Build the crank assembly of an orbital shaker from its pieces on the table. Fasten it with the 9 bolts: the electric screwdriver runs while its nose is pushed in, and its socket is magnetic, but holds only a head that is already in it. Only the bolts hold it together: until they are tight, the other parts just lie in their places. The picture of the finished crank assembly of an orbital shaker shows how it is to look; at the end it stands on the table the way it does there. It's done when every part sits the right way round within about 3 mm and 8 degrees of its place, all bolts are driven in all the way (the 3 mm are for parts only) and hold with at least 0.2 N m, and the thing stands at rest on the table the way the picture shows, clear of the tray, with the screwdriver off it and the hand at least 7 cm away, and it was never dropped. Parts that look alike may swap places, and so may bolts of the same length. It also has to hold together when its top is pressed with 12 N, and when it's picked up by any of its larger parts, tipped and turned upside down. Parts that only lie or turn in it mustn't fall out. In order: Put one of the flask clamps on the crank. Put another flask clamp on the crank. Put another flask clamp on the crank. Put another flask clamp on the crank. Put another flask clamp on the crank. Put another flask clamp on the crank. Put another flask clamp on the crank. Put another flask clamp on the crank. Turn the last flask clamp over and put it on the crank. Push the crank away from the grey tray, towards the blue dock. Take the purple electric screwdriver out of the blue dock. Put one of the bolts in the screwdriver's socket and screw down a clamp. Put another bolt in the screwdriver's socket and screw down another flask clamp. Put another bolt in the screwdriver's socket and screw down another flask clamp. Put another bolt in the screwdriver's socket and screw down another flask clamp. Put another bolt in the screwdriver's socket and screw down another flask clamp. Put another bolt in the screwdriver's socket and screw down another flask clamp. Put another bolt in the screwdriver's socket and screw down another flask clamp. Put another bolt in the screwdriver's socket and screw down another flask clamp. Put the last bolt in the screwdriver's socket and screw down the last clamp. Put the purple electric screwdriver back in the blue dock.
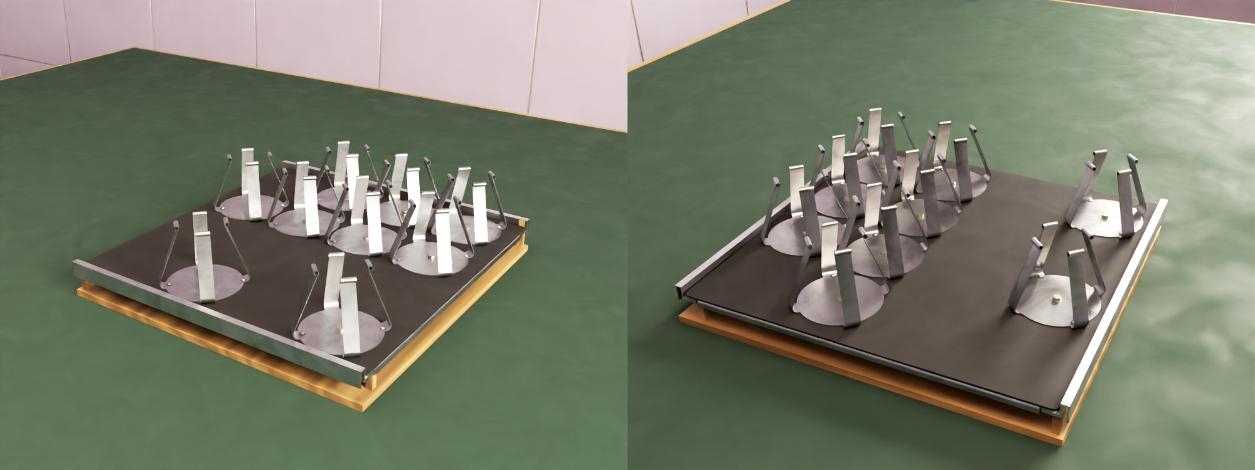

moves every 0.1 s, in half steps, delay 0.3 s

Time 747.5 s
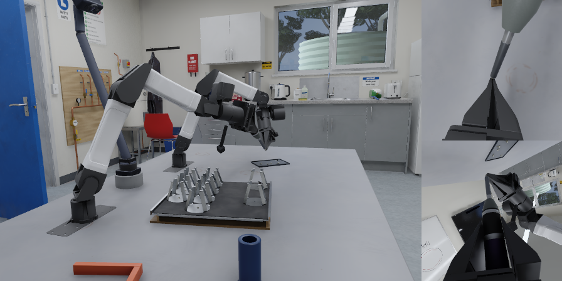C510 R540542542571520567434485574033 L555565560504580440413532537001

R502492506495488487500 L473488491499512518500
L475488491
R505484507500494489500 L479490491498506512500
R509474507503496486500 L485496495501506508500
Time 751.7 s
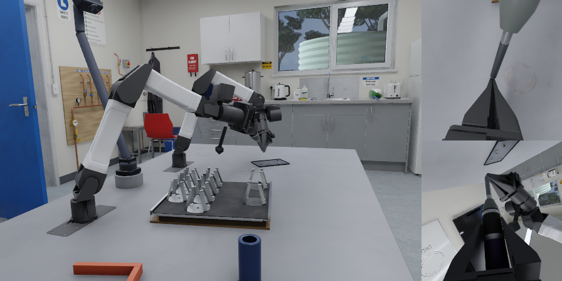C510 R539544543571522567436481574033 L553567561510579439412535532001

R510478498513516501500 L494470479472490494500
R510476498513516501500 L493470477471492492500
R510476498512516502500 L493470477471494492500
R508476499511514500500 L494470479474496495500
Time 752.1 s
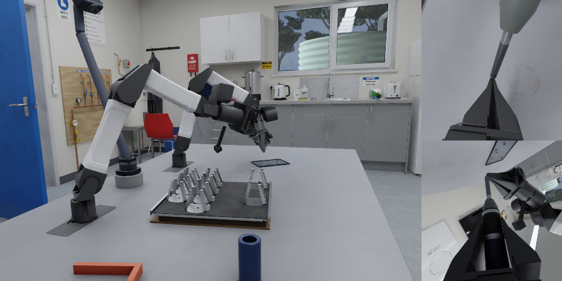C510 R539544543573523564440476577033 L553568561518576438412540524001

R511474500 L494470481479500496500
R511464500510508492500 L499476486484500498500
R513458499511506489500 L499482492490500497500
R512458502 L497486493
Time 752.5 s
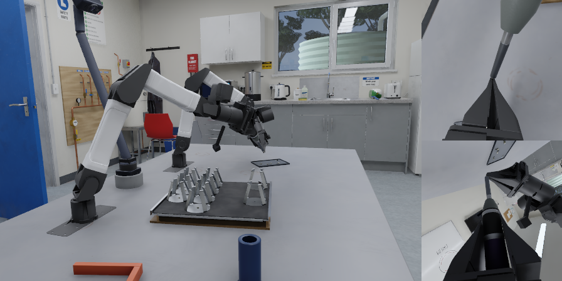C510 R539544543576523561445472579033 L553568561525572436412545517001

L497486493494502500500
R510460503508504488500
hold
R510462503
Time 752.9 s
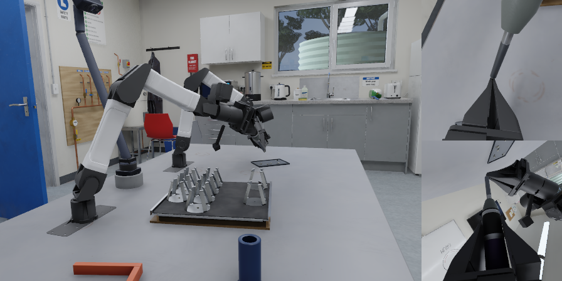C510 R539543543577523560447470579033 L554567561527571435413546515001

hold
hold
hold
hold
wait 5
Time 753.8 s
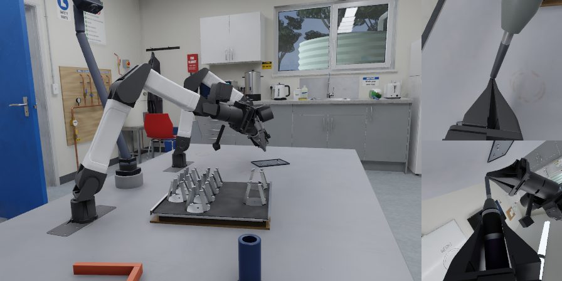C510 R540543543577523559448470580033 L554567560527571435413547515001

hold
hold
hold
hold
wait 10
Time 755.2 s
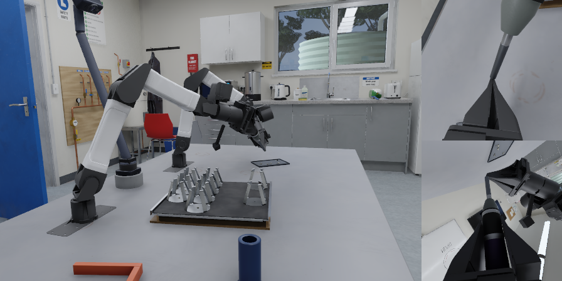C510 R540543543577523559448470580033 L554566560527570434413547515000

R507470501507502491500 L493490494492502501500
R505476502506502493500 L492486490490504502500
R505480502505502496500 L491484488485502500500
R505484502506504498500 L490480485482500499500
R505484502509506501500 L490480485481498497500
R505482502509508501500 L492478486480496493500
R507480501511510500500 L494476485480496493500
R507480501512512502500 L494476485479494491500
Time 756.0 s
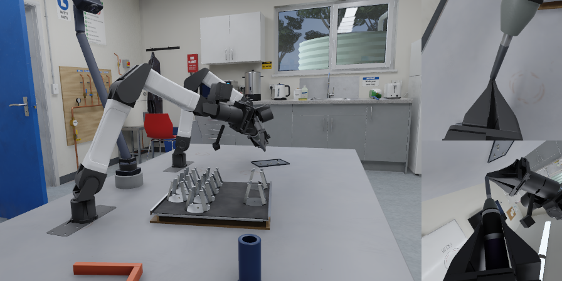C510 R539543543577523559448469580033 L553567560527570433413547514001

R507478501512512502500 L496474484479494491500
R507478501512512502500 L498472484478496489500
L498472484479498491500
R507476501
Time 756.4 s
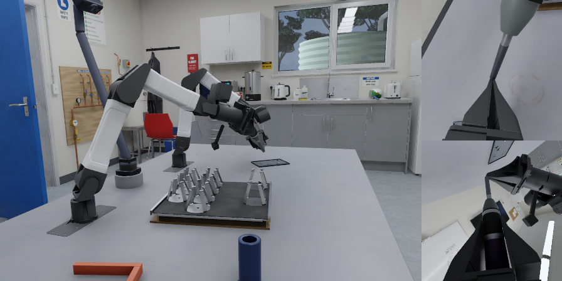C510 R539544543578525558451467580033 L553567560531567433414549509001

R509468501510508494500 L500478489487500494500
R511460500511506489500 L503484497494500496500
R511458500 L504488499
hold
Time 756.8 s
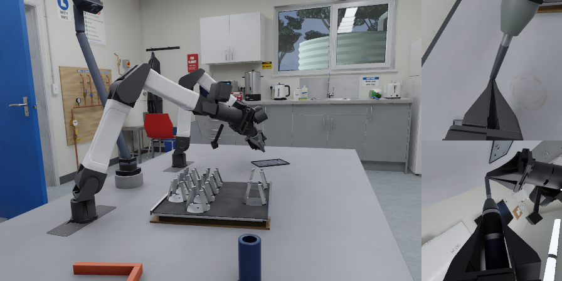C510 R539544543579525556455464581033 L553567560536564433415552504001

hold
R510462503
hold
hold
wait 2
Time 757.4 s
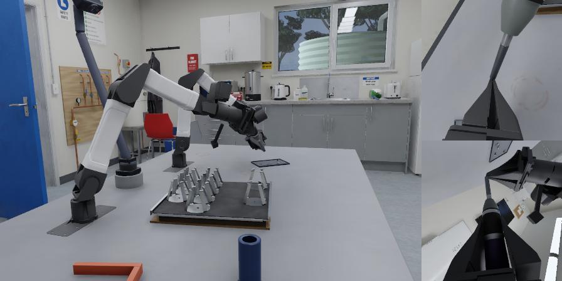C510 R539543543580525555456463582033 L553566560538564433415553503001

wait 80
L499492496497502499514
hold
hold
hold
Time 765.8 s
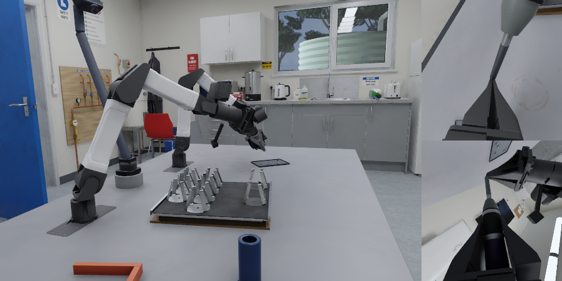C510 R540543543580525554456463582033 L553566560538563432416553503001

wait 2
L500494496
R508462503
R507458501
R502456499
R494452491506500489500
R488446477505500491500
R487442458500502494500 L500496500
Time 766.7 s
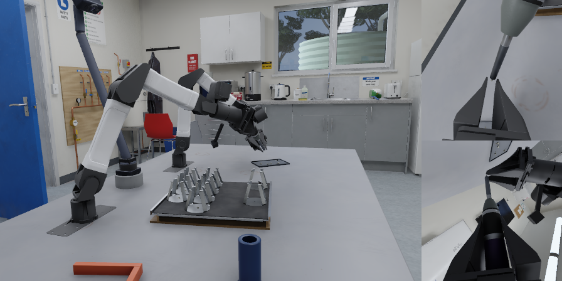C510 R540543543580525554456463582033 L553566560538563432416554503015

R487444430492506501500 L503500503
R488452401483512507500 L506504510
R481468376476514514500 L511512517
R471484363470516521500 L514516524
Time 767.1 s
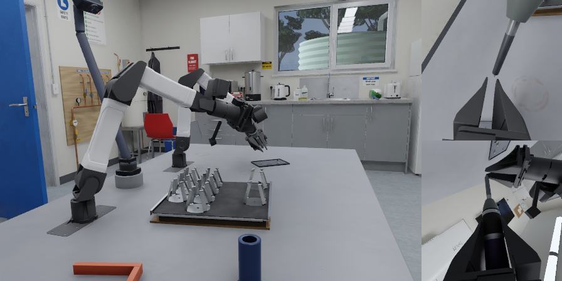C510 R538540540581525554456463582033 L553566560538563432416554503015

R457494356467516526500 L511504522499502498500
R445498356466514529500 L507482517
R433498359465514531500 L501454508501502497500
R424496365467512530500 L500432504
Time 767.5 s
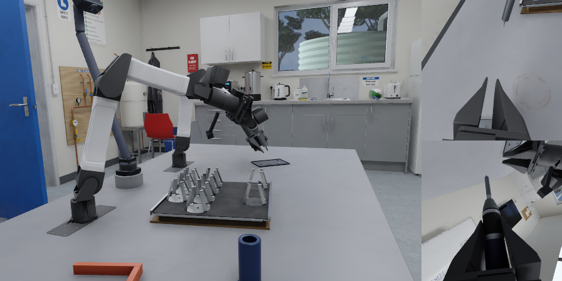C510 R536534524582534545464468588033 L555568562538563432415553502015

R414494373468512532500 L498420505501500504500
R406492378470510532500 L503422512504496511495
R396492386470510533500 L514452524510486524500
R386494393471510535500 L531488539517476538500
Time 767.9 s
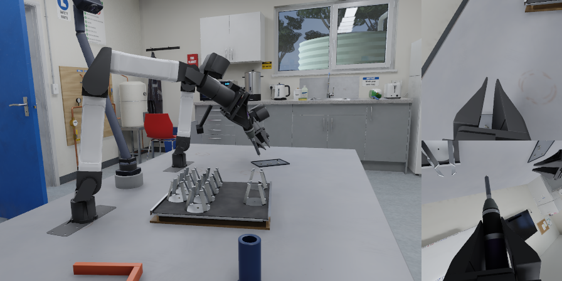C510 R528533503580551532476478594033 L557563565540562433417556502015

R380494399474508536500 L546536561528462553500
R376496405476508536500 L554572582537452565500
R386504414478506532500 L553592599544444571500
R400514428481504527500 L547600612548442571500
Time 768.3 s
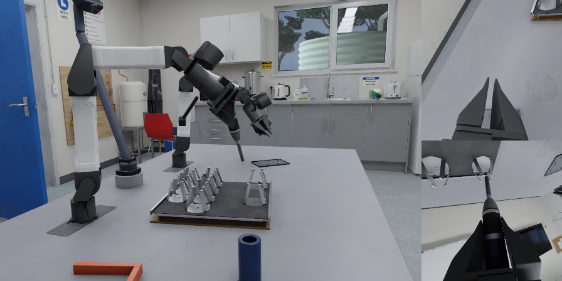C510 R515532486572566520484487598033 L562551567541565436416554501010

R428530445484502519500 L535604620552440572500
R457542461 L524606624556440570500
R482550477 L507606631558442569500
R502548488 L493604632559444567500
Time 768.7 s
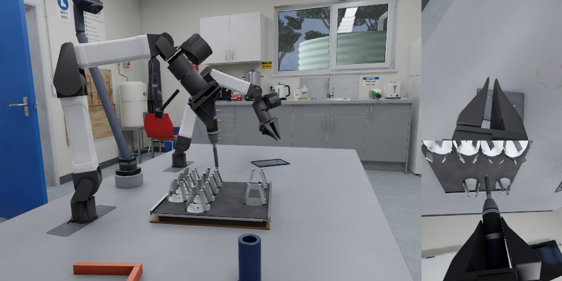C510 R499532473561578510490495599033 L573560578534583456406532488010

R516540496 L480590616553454556500
R525530498 L473572593542464546500
R528518500 L473548562529476529500
R529508501 L481528540519486516500
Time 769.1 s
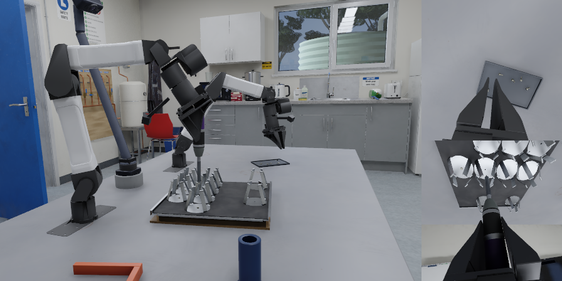C510 R491541468552585506491498600033 L580574595516598485406510468010

L489514522511492506500
R526492500499500486500
hold
hold
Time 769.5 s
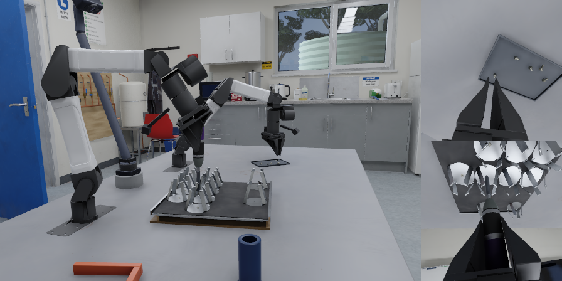C510 R491547468552585506491499600033 L578583606499600503410501456010

hold
hold
L501500504
hold
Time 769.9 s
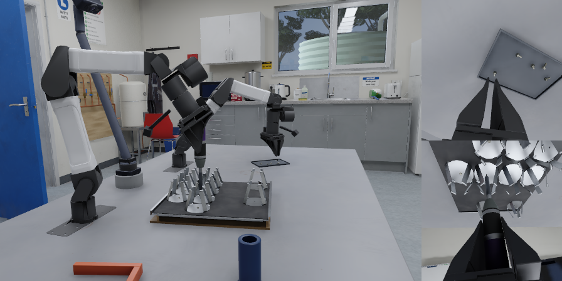C510 R492547468554584506491499600033 L577584607498600505411500455010

hold
hold
hold
hold
hold
